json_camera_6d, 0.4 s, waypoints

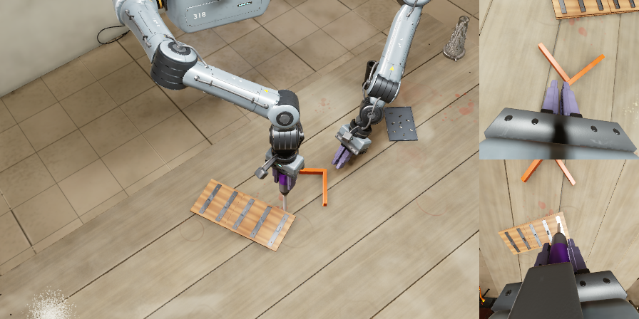R 127 60 1585, 7 58 81, 81 45 -38, 34. L 315 11 1797, -38 76 53, -62 -64 46, 10. Base. Camera 1563, -7 -58 -81
{"right": {"position": [0.127, 0.060, 1.585], "rotation": [0.584, -0.683, 0.438, 0.809, 0.445, -0.384], "gripper": 0.034}, "left": {"position": [0.315, 0.011, 1.797], "rotation": [-0.686, 0.148, -0.713, -0.618, -0.636, 0.462], "gripper": 0.010}, "base": [0.000, 0.000, 0.000]}

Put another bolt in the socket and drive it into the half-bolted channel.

{"right": {"position": [0.128, 0.069, 1.597], "rotation": [0.957, -0.267, 0.111, 0.282, 0.773, -0.568], "gripper": 0.000}, "left": {"position": [0.388, -0.048, 1.837], "rotation": [-0.738, 0.333, -0.587, -0.639, -0.624, 0.450], "gripper": 0.010}, "base": [0.000, 0.000, 0.000]}
